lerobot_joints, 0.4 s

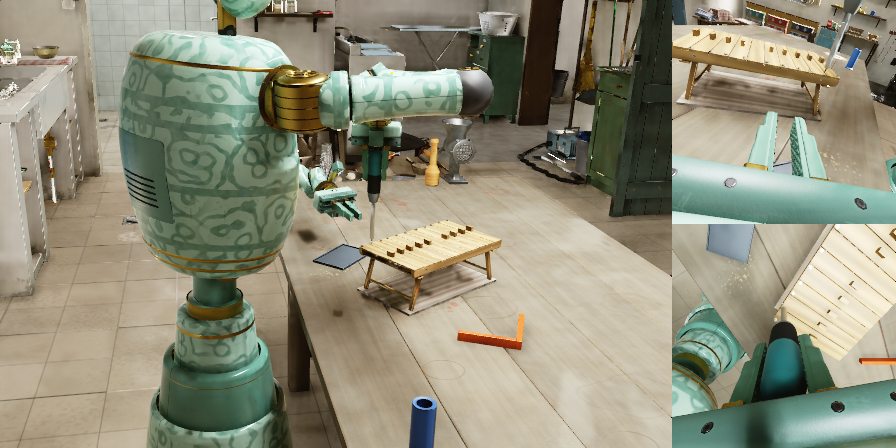R joints 100 40 -97 127 -121 102 10, 356 -137 1046, 0 0 -100, 71 -71 0, 31. L joints 50 23 -71 50 -57 82 -138, 464 38 875, -17 -97 -17, -98 18 1, 15. Torso joints 381. Base. Camera -816 -1275 1507, 64 69 -34, 74 -67 2
{"right_j1.pos": 100.1, "right_j2.pos": 40.4, "right_j3.pos": -96.9, "right_j4.pos": 127.1, "right_j5.pos": -121.2, "right_j6.pos": 102.0, "right_j7.pos": 9.8, "right_grip.pos": 28, "left_j1.pos": 49.6, "left_j2.pos": 22.6, "left_j3.pos": -71.5, "left_j4.pos": 50.0, "left_j5.pos": -56.9, "left_j6.pos": 82.3, "left_j7.pos": -138.4, "left_grip.pos": 14, "t1.pos": 381.3, "forward.pos": 0.0, "left.pos": 0.0, "turn_left.pos": 0.0}

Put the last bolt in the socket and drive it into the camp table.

{"right_j1.pos": 99.8, "right_j2.pos": 40.1, "right_j3.pos": -97.1, "right_j4.pos": 126.9, "right_j5.pos": -121.5, "right_j6.pos": 101.7, "right_j7.pos": 10.0, "right_grip.pos": 0, "left_j1.pos": 49.6, "left_j2.pos": 22.6, "left_j3.pos": -71.5, "left_j4.pos": 49.9, "left_j5.pos": -56.9, "left_j6.pos": 82.3, "left_j7.pos": -138.4, "left_grip.pos": 14, "t1.pos": 381.4, "forward.pos": 0.0, "left.pos": 0.0, "turn_left.pos": 0.0}
